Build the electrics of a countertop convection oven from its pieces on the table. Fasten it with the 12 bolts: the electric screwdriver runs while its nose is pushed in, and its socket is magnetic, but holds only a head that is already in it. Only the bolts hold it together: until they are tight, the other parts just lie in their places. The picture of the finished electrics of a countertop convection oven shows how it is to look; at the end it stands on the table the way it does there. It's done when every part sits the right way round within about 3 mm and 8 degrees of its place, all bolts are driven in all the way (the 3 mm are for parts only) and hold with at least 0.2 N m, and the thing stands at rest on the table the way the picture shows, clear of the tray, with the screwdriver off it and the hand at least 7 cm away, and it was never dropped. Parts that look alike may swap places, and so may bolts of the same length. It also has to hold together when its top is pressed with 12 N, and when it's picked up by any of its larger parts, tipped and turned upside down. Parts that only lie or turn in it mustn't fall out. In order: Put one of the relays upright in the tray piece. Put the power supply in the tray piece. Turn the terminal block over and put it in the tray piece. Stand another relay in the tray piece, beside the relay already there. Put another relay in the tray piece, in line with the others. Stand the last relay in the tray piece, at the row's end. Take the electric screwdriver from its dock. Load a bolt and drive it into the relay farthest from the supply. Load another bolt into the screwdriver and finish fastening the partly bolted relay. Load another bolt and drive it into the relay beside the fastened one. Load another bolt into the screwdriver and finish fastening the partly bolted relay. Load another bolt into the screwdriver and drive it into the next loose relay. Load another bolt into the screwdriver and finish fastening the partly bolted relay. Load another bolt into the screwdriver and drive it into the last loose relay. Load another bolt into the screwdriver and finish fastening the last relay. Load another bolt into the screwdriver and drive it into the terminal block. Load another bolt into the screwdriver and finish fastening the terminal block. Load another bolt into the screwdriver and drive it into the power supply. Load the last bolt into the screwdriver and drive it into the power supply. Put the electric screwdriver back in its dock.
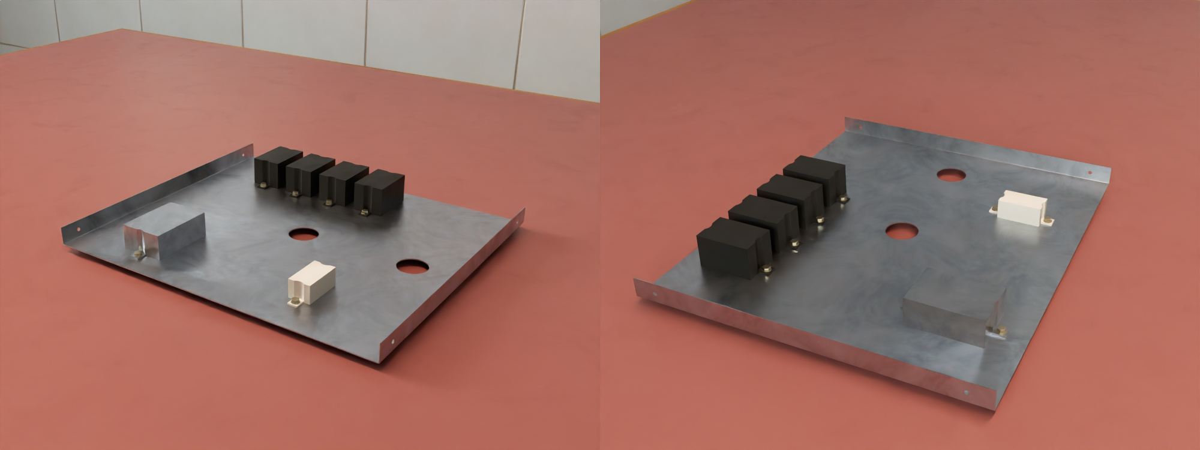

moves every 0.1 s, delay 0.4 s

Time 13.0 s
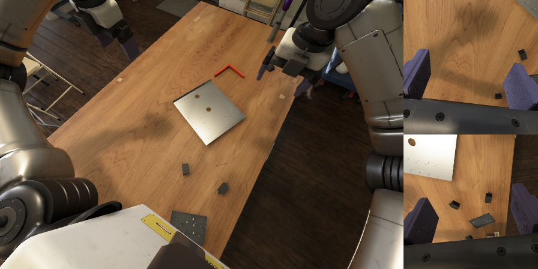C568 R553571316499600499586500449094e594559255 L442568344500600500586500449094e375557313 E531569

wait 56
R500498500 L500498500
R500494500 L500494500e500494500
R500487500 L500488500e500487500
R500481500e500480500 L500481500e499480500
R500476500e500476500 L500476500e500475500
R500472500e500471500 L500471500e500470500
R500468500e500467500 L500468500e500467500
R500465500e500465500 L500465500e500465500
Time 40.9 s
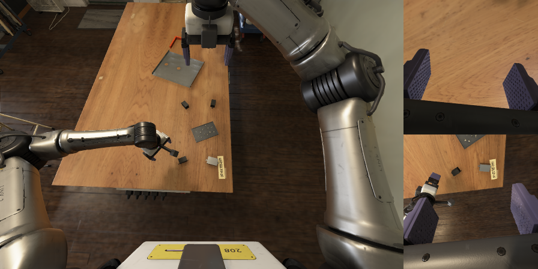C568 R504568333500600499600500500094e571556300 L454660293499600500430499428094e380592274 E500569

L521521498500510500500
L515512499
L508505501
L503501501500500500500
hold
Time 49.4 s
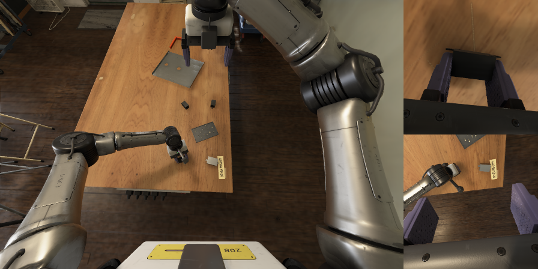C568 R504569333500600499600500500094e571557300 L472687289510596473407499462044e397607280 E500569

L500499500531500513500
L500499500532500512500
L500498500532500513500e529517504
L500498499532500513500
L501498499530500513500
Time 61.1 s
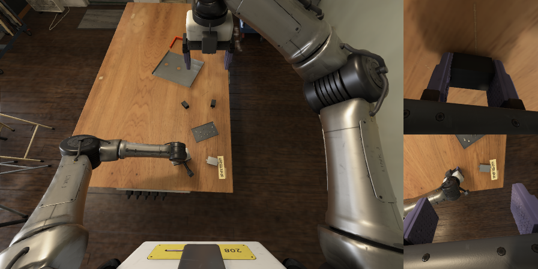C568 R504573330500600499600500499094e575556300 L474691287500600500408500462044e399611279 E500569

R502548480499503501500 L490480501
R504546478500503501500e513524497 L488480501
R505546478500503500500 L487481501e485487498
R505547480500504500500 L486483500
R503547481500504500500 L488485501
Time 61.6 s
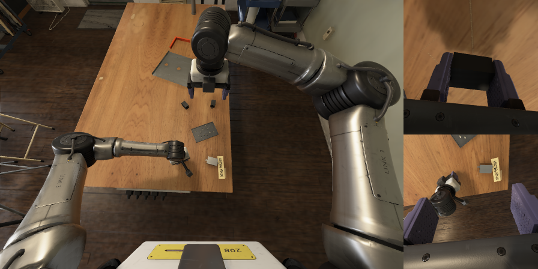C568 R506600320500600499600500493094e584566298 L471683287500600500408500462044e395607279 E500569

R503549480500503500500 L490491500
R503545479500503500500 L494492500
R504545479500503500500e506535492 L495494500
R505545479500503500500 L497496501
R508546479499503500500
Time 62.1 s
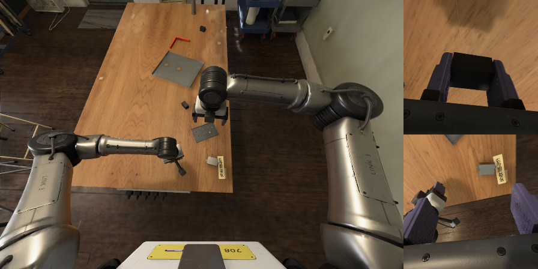C568 R508622310500600499599500487094e588578296 L465675287500600500408500462044e388601277 E500569

R507546480500503500500
R504546480500503500500
R501545480500503500500
R503545479500503500500
R504545479500503500500
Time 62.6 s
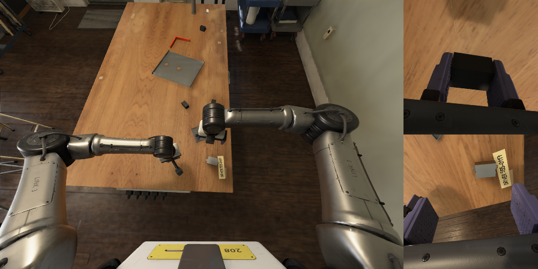C569 R510646296500600499598500482094e591593289 L462671284500600500408500461044e386597273 E500569

R505544479500503500500e501523486
R504538480500502500500
R504530480500502500500
R504520483
R503511487
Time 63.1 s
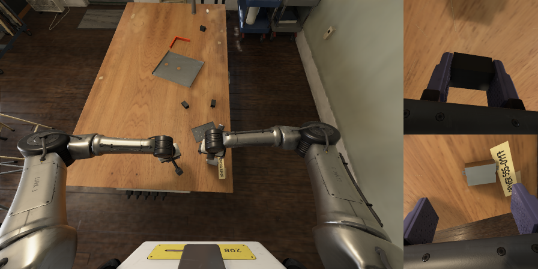C568 R513669289500600499597499476094e592609285 L463672287500600500408500462044e387599277 E500569

R502505493
hold
hold
hold
hold
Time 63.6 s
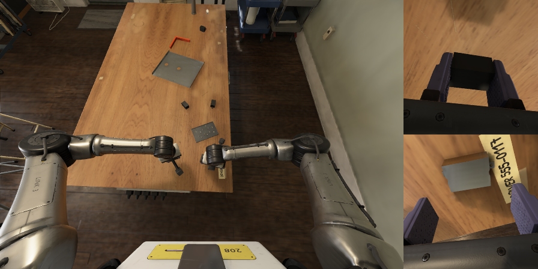C568 R515682280500600499596499473094e593616280 L463673287500600500408500462044e387599277 E500569

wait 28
R500502503500500500489
R501508509
R502515513
R503521513
R503522510500500501482e497505498
R501519505
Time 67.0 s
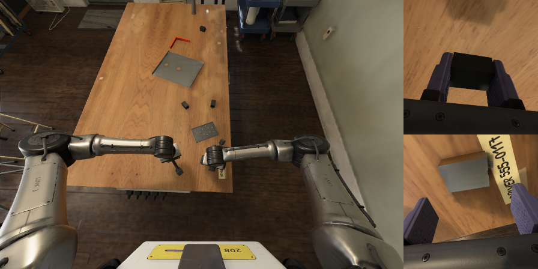C568 R515684281500600499596499473094e593616280 L463673287500600500408500462044e387599277 E500569

R500513501501500500500
R499507500
hold
hold
R500500500500500500460 L500500500
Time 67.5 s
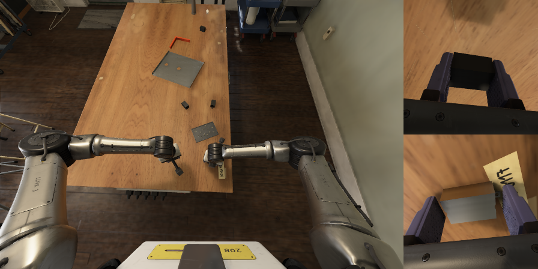C568 R516693286500600499596500473075e592619279 L463673287500600500408500462044e387599277 E500569

R500500500500500500460
R500500500500500500460
R500500500500500500460
R501500500500500500460
R500500500500500500490
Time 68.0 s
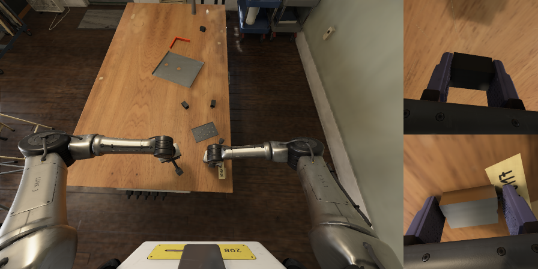C568 R515694285500600499596500473069e591619279 L463673287500600500408500462044e387599277 E500569

R500500500500500500490
R500500500500500500490
hold
hold
hold
hold
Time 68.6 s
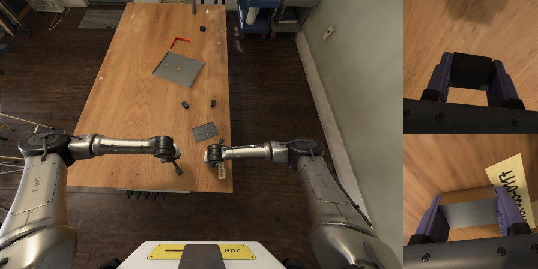C568 R516694285500600499596500473058e591619279 L463673287500600500408500462044e387599277 E500569

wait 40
R500498500 L502500500
R501496499 L506499502500497500500
R501491500 L511499504500494500500
R501484502500499500500 L517500506501490500500
R502478504500496500500 L521500508501487500500
R505475506500490500500 L522499508500486500500
R509475508500482500500e509477511 L521499507500488500500
R513478511499474500500 L517500506500490500500
R516481514499468500500 L511500504500494500500
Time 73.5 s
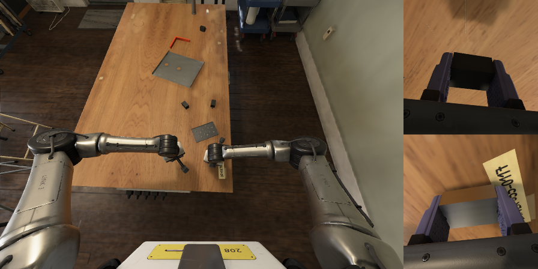C568 R516688286500600499597500476058e593616280 L470673290500600501413500450044e392602280 E500569

R518483515500464500500 L505500502500497500500
R518484515500464500500e511472507
R516486514500467499500
R513487512500473500500
R509491508500482500500
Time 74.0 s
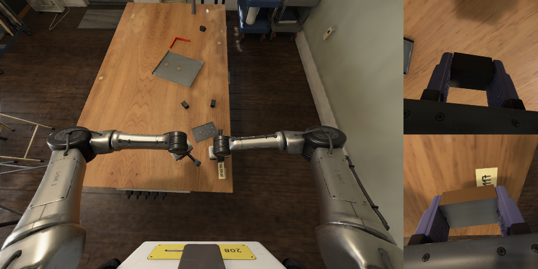C568 R523677292500600498597501523058e599603284 L477672292500600500422500437044e399605282 E500569

R506494504500489500500
hold
hold
hold
hold
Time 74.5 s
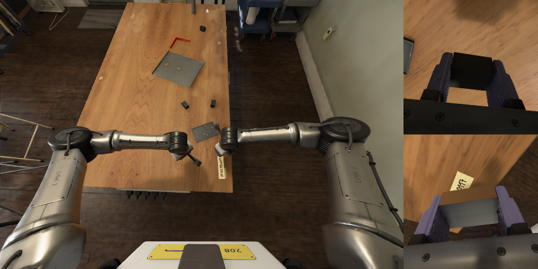C568 R529672297500600498578501562058e603595286 L477673292500600500422500437044e399605282 E500569

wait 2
B501500500
B505500502
R500499501 B511500505
B518499508
B525499510
B531499513
B537498516
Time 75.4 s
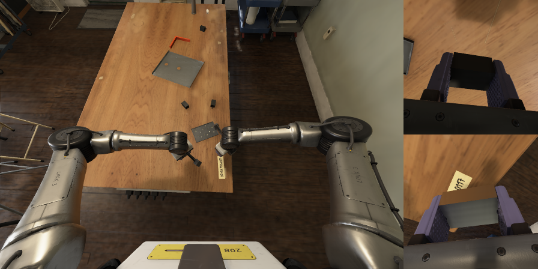C568 R529672297500600498578501562058e603595288 L477673292500600500422500437044e398605283 E500569

B543497518
B549496520
B554495522
B559494524
B563492526
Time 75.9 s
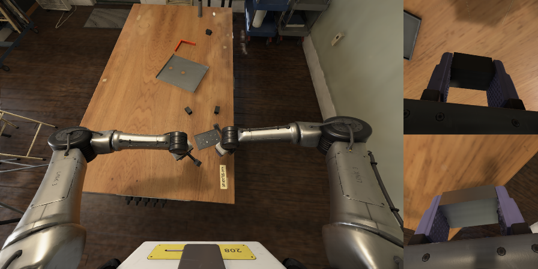C568 R529674305500600498578501563058e604596295 L477674299500600500423500437044e399606289 E500569

B566490528
B569489529
B571487530
B573485530
B573483530
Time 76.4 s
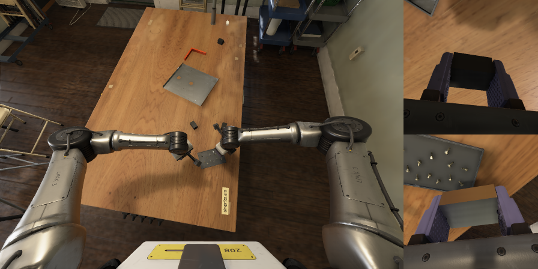C569 R531672302500600498579501562058e605594296 L479672297500600500422500437044e401604290 E500569

B573481531
B573480531
B572479531
B570477530
B567476529
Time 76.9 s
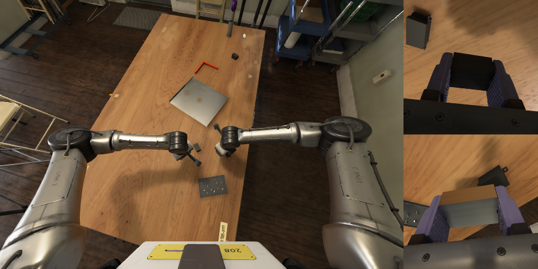C568 R526671307500600498577501564058e600593298 L474671300500600500424500435044e396603288 E500569

B564476528
B560476527
B556476525
B551477523
B546478521
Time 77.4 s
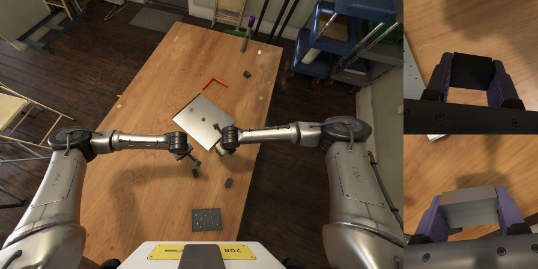C570 R526673300500600498576501565058e601595291 L475673292500600500425500434044e397605279 E500569

B541480519
B536482516
B530484514
B524487512
B518490509
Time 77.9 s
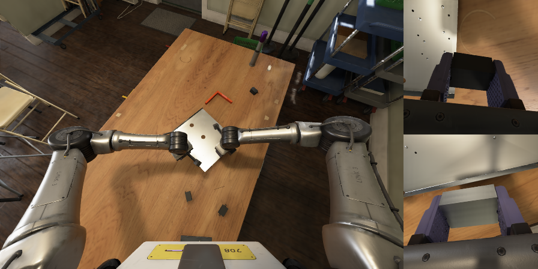C569 R529672300500600498578501563058e604594292 L477672294500600500423500437044e399604285 E500569

B512493506
B506497503
hold
hold
hold
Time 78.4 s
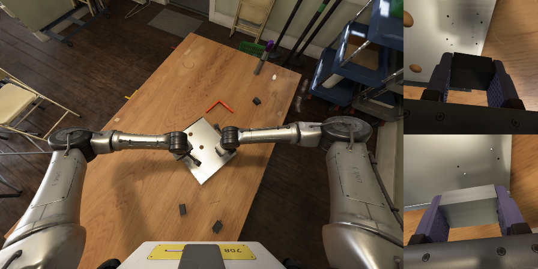C568 R526676300500600498578501562058e600598289 L474676294500600500423500437044e396608284 E500569

hold
hold
hold
hold
hold
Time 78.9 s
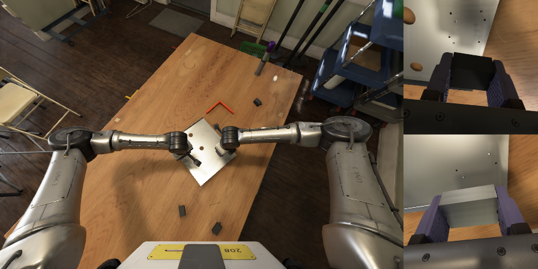C569 R527673296500600498579501562058e602595285 L475673292500600500422500438044e397605282 E500569

hold
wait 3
L501504502
L503513505
L505520506
L504522505
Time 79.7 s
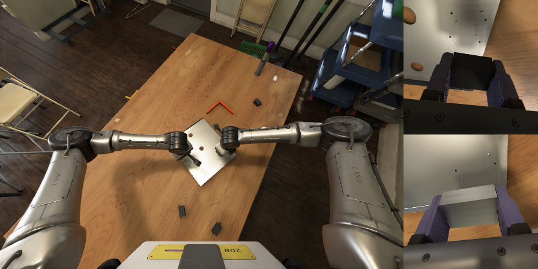C569 R527673296500600498579501561058e601595285 L475673292500600500422500438044e397605282 E500569

L502518503
hold
hold
hold
L500500501
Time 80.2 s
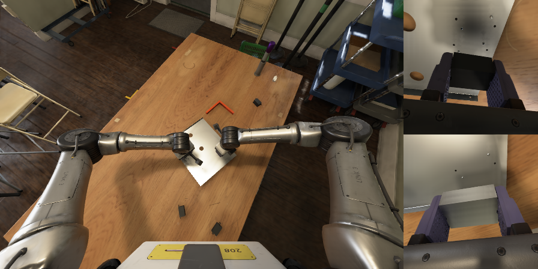C569 R527673296500600498579501561058e601595285 L477682294500600500422500438044e400610282 E500569

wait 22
L500501500
L500505500
L500510500
L499514500
L498516500500499500500
